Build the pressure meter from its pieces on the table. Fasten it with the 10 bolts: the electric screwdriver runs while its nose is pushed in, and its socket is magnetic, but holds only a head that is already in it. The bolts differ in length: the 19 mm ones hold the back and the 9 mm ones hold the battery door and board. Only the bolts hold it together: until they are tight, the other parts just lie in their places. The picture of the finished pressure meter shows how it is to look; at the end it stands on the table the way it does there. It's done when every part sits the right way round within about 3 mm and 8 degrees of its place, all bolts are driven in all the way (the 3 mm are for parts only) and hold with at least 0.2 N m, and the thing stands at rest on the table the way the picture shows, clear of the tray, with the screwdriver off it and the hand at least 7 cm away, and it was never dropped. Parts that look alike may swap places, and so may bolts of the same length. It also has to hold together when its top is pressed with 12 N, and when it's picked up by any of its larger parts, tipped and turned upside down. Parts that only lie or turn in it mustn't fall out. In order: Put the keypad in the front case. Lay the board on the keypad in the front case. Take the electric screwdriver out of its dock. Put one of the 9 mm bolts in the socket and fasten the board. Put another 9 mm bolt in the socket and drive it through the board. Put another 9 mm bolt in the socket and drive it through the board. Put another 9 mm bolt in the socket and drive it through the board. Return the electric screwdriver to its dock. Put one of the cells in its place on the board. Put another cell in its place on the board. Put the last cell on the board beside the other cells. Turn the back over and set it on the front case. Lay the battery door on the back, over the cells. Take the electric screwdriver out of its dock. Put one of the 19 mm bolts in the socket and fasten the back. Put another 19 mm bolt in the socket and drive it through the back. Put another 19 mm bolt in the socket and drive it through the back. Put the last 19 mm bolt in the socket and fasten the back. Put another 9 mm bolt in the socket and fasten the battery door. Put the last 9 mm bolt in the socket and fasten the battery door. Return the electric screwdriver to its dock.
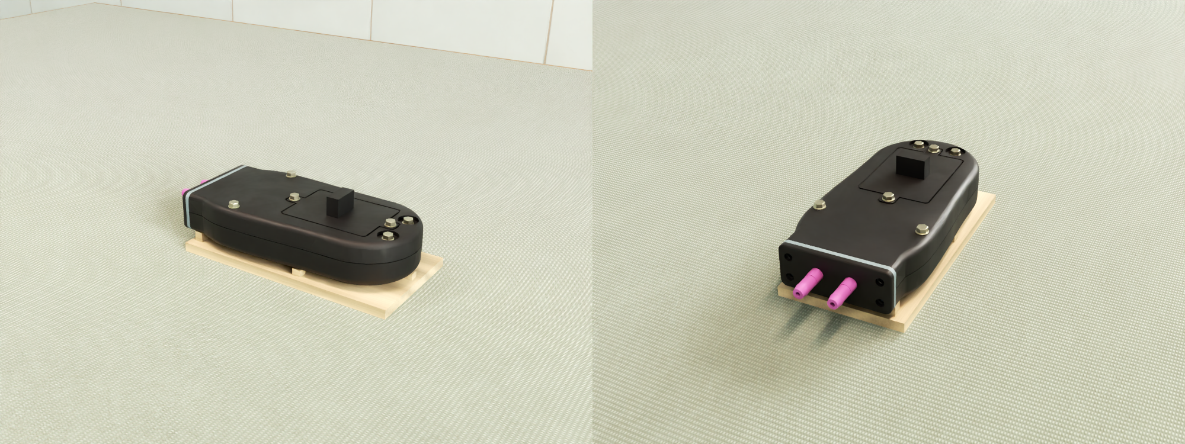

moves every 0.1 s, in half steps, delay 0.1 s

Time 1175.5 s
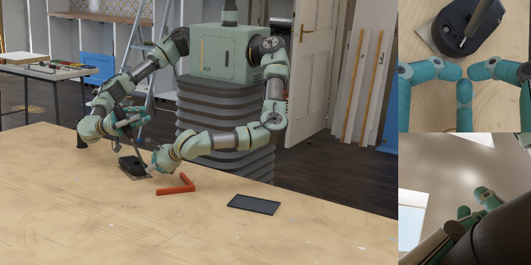C517 R454618671582464456541484590030t500527634i516515656m483509656e416618764 L463664675447556563485420559007t500512633i510494632m490494633e562619658

Rt504508493i498496500
Rt504508493i497495499m502496499
Rt504508493i496495499
Rt504508493i495495499
Rt504508493i496495499
Rt504508493
Rt504508493
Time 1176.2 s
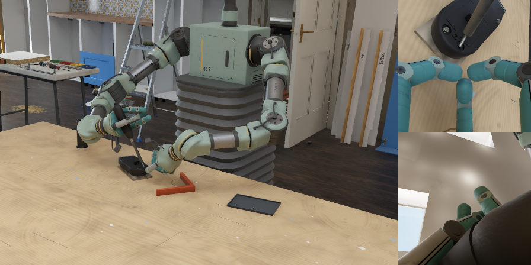C517 R454618671582464456541484590025t500527634i512512655m485508655e416618764 L463664675447556563485420559007t500512633i510494632m490494633e562619658

Rt504508493i498496499
Rt504508493
Rt504508493i498496499
Rt504508493
Rt504508493i499496499
Rt504508493
Rt504508493
Rt504508493
Rt504508493i500497500
Rt504508493
Rt504508493i499496500
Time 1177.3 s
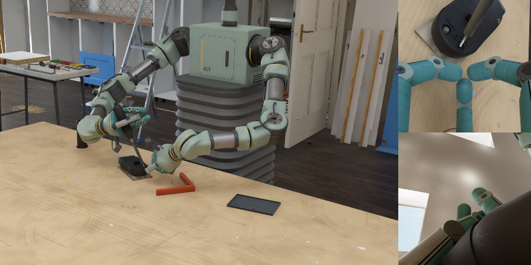C517 R454618671582464456541484590025t500527634i513512656m485508655e416618764 L463664675447556563485420559007t500512633i510494632m490494633e562619658

Rt504508493i499496500
Rt504508493
Rt504508493
Rt504508493i499497499
Rt504508493
Rt504508493i499496499m500497500
Rt504508493i499496499
Rt504508493i498496499
Rt504508493
Rt504508493i499497500
Rt504508493
Rt504508493i498496500
Rt504508493i499496500
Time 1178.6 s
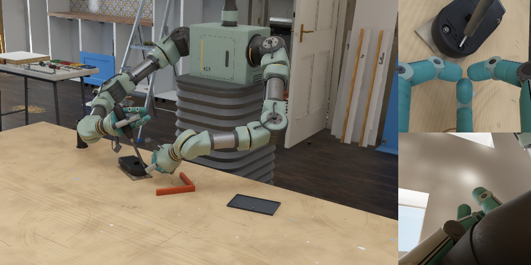C517 R454618671582464456541484590026t500527634i513512655m484509656e416618764 L463664675447556563485420559007t500512633i510494632m490494633e562619658

Rt504508493
Rt504508493i500497500
Rt504508493
Rt504508493
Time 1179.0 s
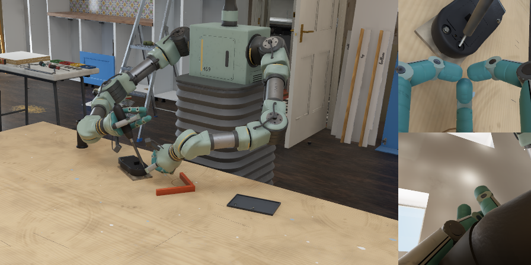C517 R454618671582464456541484590028t500527635i515514656m484509656e416618764 L463664675447556563485420559007t500512633i510494632m490494633e562619658

Rt504508493
Rt504508493i496495499
Rt504508493
Rt504508493i495494498
Rt504508493i495494498
Rt504508493i497495498
Rt504508493i497495498m502496499
Rt504508493
Rt504508493i497495498m502495499
Rt504508493i497495498
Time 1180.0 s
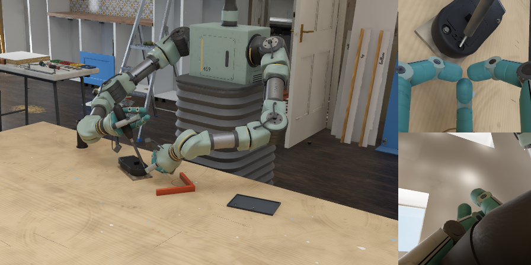C517 R454618671582464456541484590021t500527634i508509653m485508655e416618764 L463664675447556563485420559007t500512633i510494632m490494633e562619658

Rt504508493i498496499
Rt504508493
Rt504508493
Rt504508493i500498500m500496499
Rt504508493i501498500
Rt504508493
Rt504508493i501498501
Rt504508493
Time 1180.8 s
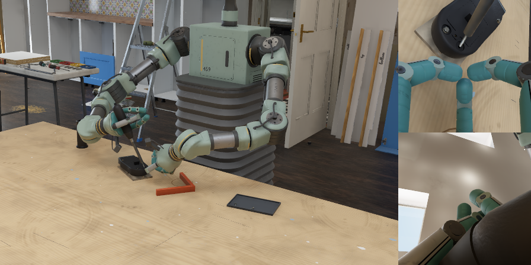C517 R454618671582464456541484590023t500527634i511512655m486507655e416618764 L463664675447556563485420559007t500512633i510494632m490494633e562619658

Rt504508493
Rt504508493i503499501
Rt504508493
Rt504508493
Rt504508493
Rt504508493i500497500m499496500
Rt504508493
Rt504508493i500497500
Rt504508493i500497500m499496500
Rt504508493
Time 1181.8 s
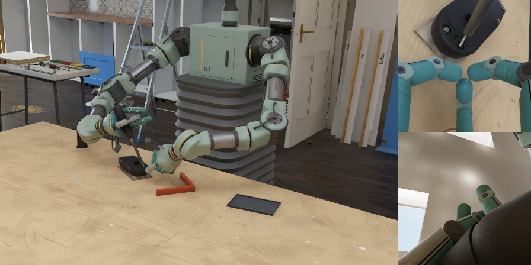C517 R454618671582464456541484590030t500527635i517515657m483508656e416618764 L463664675447556563485420559007t500512633i510494632m490494633e562619658

Rt504508493i498496499
Rt504508493i497495499m500496499
Rt504508493
Rt504508493i496495498m501496499
Rt504508493i496494498
Rt504508493i496494498
Rt504508493i497495498
Rt504508493i499496499
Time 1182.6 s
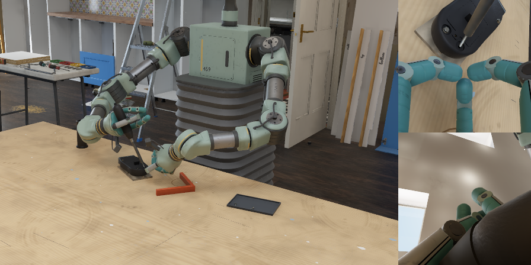C517 R454618671582464456541484590023t500527634i510510654m485508655e416618764 L463664675447556563485420559007t500512633i510494632m490494633e562619658

Rt504508493
Rt504508493m500497500
Rt504508493i501498501
Rt504508493
Rt504508493
R500498502500502500500t504508493
Rt504508493
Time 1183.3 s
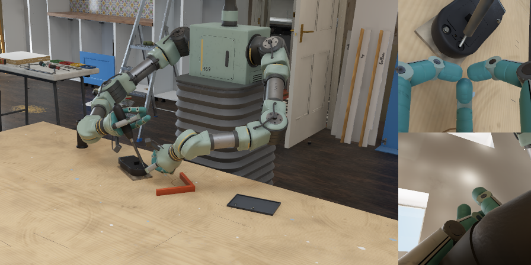C517 R454618671582463456541484590026t500527634i512512655m484508656e416619764 L463664675447556563485420559007t500512633i510494632m490494633e562619658

R500500502t504508493
R503500504500500500500t504508493
R503500504t504508493
Rt504508493m502496499
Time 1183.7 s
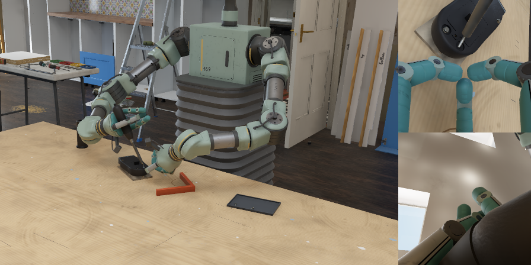C517 R453618671581463456541484590026t500527634i512512655m484508656e416619764 L463664675447556563485420559007t500512633i510494632m490494633e562619658

R501498504t504508493i499497500
R501498504t504508493
Rt504508493
R498498502t504508493i501497500
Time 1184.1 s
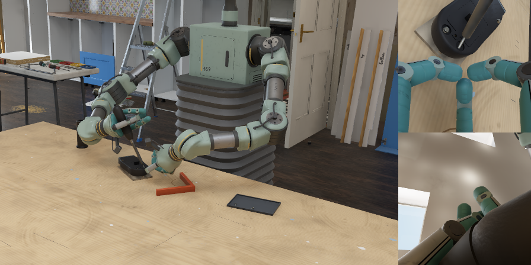C517 R453619671581463456541484590026t500527635i514513656m485508655e417619764 L463664675447556563485420559007t500512633i510494632m490494633e562619658

R498498502t504508493
R503496504499500504500t504508493
R517494503500500512500t504508493
R533494502500500522500t504508493
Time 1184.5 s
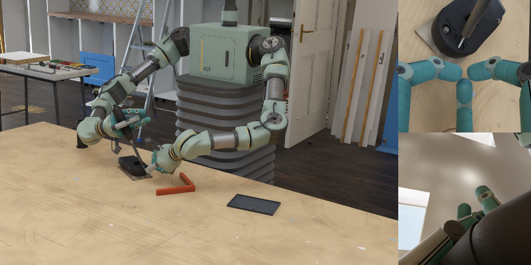C517 R454619671582464456542485590027t500527634i515514656m485508655e416619764 L463664675447556563485420559007t500512633i510494632m490494633e562619658

R547496501500500531500t504508493i499496499m500497499
R557498499499500537500t504508493
R563502500500500541500t504508493i497495499
R565504499500500541500t504508493i496494498m500496500e479466498
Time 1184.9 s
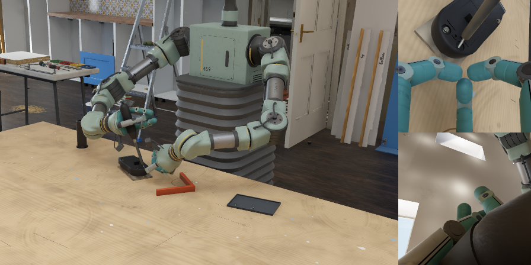C517 R461619671587477456543492590025t500527634i514513656m486507655e414616766 L463664675447556563485420559007t500512633i510494632m490494633e562619658

R562508502501500538500t504508493m499497500
R553508502501500535500t504508493
R545508503500500529500t504508493i498495499m499497500
R537506503500500522500t504508493i498495499
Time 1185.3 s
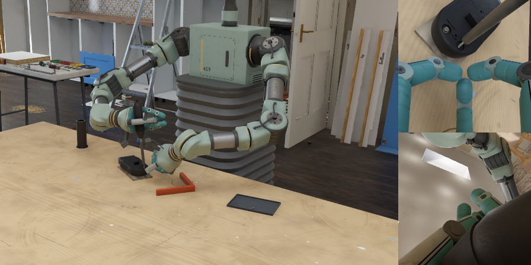C517 R470622671589493456544499590023t500527634i510511654m485508655e411612766 L463664675447556563485420559007t500512633i510494632m490494633e562619658

Rt504508493
R513500504500500510500t504508493i500496499
Rt504508493i500497500
Rt504508493
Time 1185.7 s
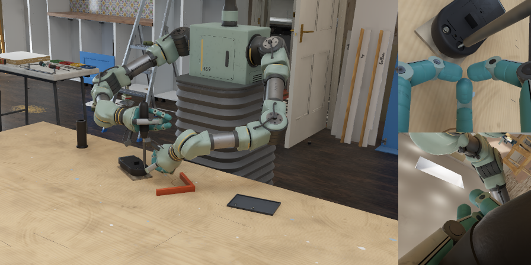C517 R473623671590499456544502590023t500527634i510510654m484508656e410610766 L463664675447556563485420559007t500512633i510494632m490494633e562619658

Rt504508493i501497500
Rt504508493i502497500
Rt504508493i503499501
Rt504508493i504499501
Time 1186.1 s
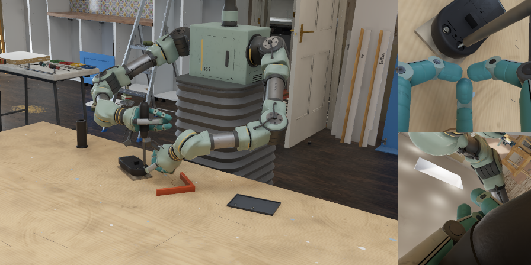C517 R473623671590499456544502590025t500527634i511511655m484508656e410610766 L463664675447556563485420559007t500512633i510494632m490494633e562619658

R502498502t504508493m501496499
R502500502t504508493
R504504501t504508493i500497500
R503506504t504508493
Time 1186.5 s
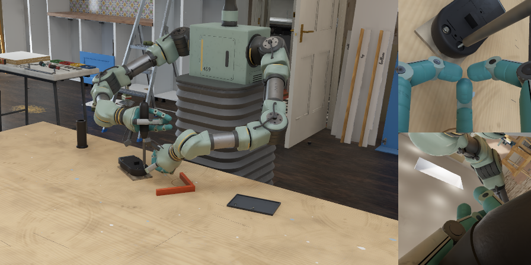C517 R473623671590499456544502590026t500527634i514513655m486508655e410610766 L463664675447556563485420559007t500512633i510494632m490494633e562619658

R503508504t504508493
R503508504t504508493i499496500
R502508502t504508493
R502506502t504508493
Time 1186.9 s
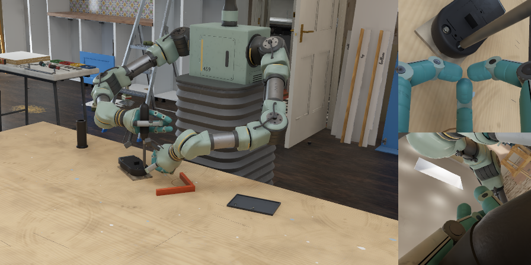C517 R473625671590499456544502590026t500527634i515513656m486508655e411611766 L463664675447556563485420559007t500512633i510494632m490494633e562619658

R502506502t504508493i500497500
R500508502t504508493 L500498502
R500508502t504508493m499497500
R500508502t504508493i498495499
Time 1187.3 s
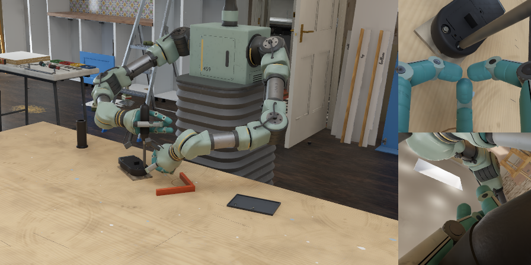C517 R473625671590500456544502590029t500527634i516515657m485508655e411611766 L463664675447556563485420559007t500512633i510494632m490494633e562619658

R500508502t504508493i497494499
R500508502t504508493i498494499
R500510502t504508493
Rt504508493i499494499
